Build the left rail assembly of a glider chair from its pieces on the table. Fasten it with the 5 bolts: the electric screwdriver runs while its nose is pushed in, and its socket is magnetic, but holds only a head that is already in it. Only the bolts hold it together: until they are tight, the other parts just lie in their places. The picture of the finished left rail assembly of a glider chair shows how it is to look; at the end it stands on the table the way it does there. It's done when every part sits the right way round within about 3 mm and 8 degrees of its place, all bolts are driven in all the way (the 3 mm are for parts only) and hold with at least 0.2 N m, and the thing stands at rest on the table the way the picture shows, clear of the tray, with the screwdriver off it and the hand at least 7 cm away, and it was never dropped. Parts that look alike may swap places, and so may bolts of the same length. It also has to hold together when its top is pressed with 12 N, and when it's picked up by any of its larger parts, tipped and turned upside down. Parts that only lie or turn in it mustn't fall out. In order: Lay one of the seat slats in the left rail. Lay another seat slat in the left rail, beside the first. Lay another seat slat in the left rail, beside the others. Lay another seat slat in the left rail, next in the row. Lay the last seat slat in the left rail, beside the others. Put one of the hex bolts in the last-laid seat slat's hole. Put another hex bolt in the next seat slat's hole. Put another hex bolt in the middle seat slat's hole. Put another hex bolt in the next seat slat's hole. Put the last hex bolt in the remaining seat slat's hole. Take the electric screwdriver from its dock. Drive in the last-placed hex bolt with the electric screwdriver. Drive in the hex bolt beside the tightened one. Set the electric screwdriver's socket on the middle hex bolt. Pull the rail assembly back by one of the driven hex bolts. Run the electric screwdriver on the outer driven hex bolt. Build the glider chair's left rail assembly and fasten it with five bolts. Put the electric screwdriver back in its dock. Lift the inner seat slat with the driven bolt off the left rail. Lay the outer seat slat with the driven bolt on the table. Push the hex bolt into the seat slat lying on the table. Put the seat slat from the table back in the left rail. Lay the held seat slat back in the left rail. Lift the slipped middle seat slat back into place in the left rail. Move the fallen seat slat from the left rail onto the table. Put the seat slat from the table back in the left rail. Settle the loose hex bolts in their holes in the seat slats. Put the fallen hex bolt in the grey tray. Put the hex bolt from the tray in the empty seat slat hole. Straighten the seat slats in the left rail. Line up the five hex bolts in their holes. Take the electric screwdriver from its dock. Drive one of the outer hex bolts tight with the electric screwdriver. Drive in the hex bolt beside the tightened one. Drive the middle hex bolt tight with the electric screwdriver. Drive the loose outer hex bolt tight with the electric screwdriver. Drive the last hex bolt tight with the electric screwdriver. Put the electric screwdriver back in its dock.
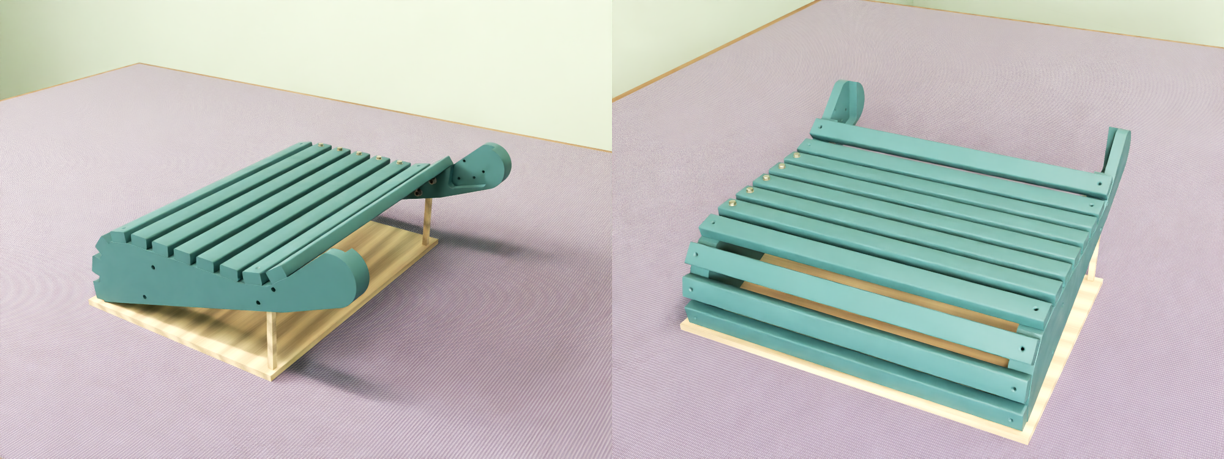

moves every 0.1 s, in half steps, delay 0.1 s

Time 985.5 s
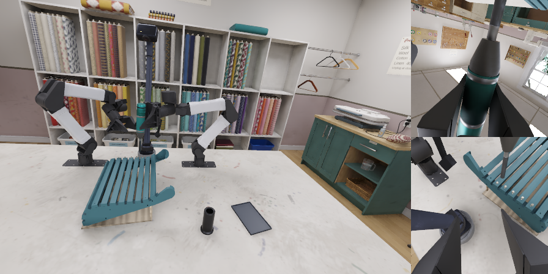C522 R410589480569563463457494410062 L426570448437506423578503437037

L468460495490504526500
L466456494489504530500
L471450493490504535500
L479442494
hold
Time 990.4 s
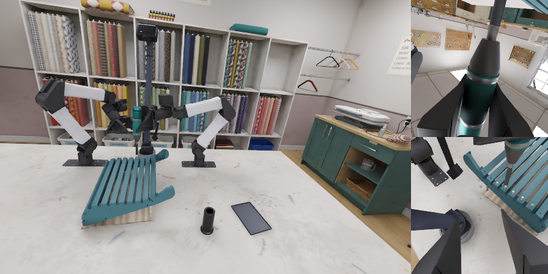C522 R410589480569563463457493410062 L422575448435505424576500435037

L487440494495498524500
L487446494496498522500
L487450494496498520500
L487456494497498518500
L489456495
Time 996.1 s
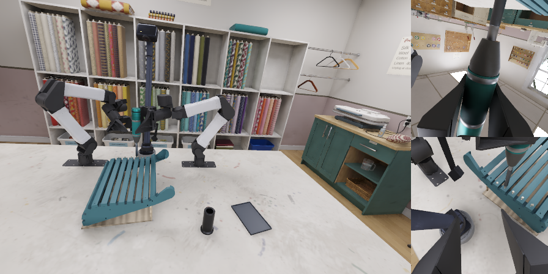C522 R410589480569562463457493410062 L421576448435506424576499435037

L486454498496498520500
L488458499497498518500
hold
hold
hold
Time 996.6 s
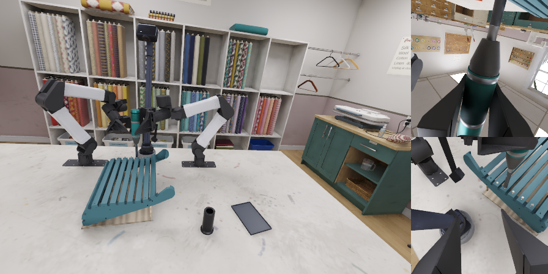C522 R410589480569562463457493410062 L420578448435508424576497435037

hold
hold
hold
hold
hold
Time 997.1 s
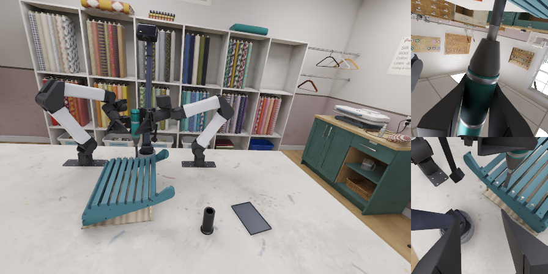C522 R410589480569562463457493410062 L420578448435508424576497435037

hold
hold
hold
hold
hold
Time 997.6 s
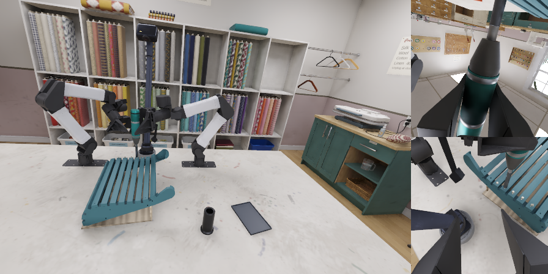C522 R410589480569562463457493410062 L420578448435508424576497435037

hold
hold
hold
hold
hold
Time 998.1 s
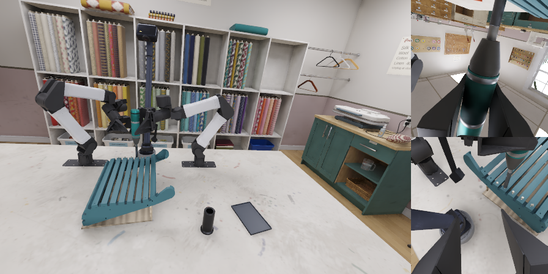C522 R410589480569562463457493410062 L420578448435508424576497435037

hold
hold
hold
hold
hold
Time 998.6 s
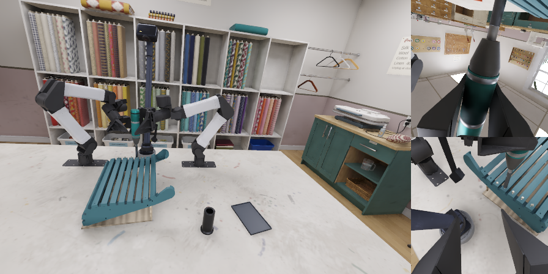C522 R410589480569562463457493410062 L420578448435508424576497435037

hold
hold
hold
hold
hold
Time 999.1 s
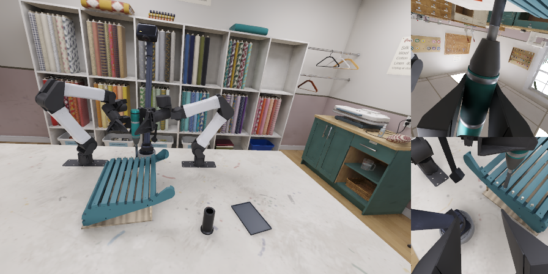C522 R410589480569562463457493410062 L420578448435508424576497435037

hold
hold
hold
hold
hold
